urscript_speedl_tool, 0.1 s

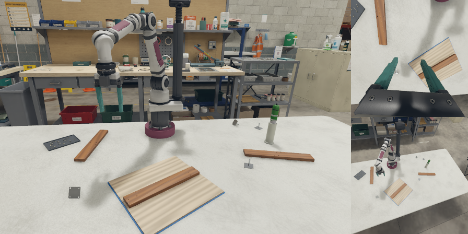R -243 268 768, 2 100 4, 100 -1 -6, 64. Camera 1278, 1 36 93, 100 -2 0

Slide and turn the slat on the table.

speedl(in_tool([-0.103, 0.155, 0.117, 0.02, 0.14, 0.74]), a=5)
rq_move(51)
